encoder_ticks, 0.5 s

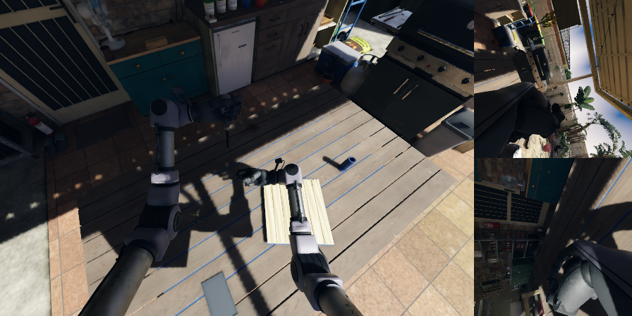R joints 20 -2 77 73 -87 49, 506 -3 962, -39 90 19, 63 42 -65, 0, tips 16 41 108, 21 52 109, 5 44 66, -12 42 59, -27 39 53. L joints 46 -2 76 93 -84 53, 600 -17 1269, -54 -78 31, -76 61 21, 0, tips 35 -63 103, 21 -37 69, 5 -36 68, -11 -33 63, -26 -33 57. Torso joints 602. Base. Head 0 60. Camera 227 -1 1619, 50 0 -87, 0 -100 0
2278,2022,2923,2881,1055,2605,0,16,41,108,21,52,109,5,44,66,-12,42,59,-27,39,53,2575,2021,2915,3103,1088,2651,0,35,-63,103,21,-37,69,5,-36,68,-11,-33,63,-26,-33,57,602,0,0,2048,2047,2731

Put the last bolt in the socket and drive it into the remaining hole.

2279,2022,2922,2881,1055,2604,0,16,44,107,21,49,107,5,44,66,-12,42,59,-28,39,53,2577,2021,2916,3099,1087,2654,0,34,-65,102,18,-45,57,10,-43,58,-8,-45,55,-25,-42,49,603,33,-123,1936,2047,2731
